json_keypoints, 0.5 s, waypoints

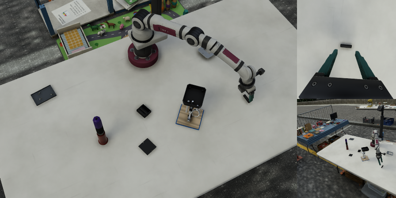R 500 335 72, -1 27 -96, 100 2 0, 59. Camera 1059 -482 1519, -45 22 -87, 45 90 -1
{"arm": {"points": [500.8, 302.5, 187.1, 460.6, 334.4, 71.8, 539.2, 335.7, 71.5]}}

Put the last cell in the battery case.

{"arm": {"points": [510.5, 304.3, 186.3, 471.0, 336.8, 70.8, 549.6, 337.1, 70.8]}}
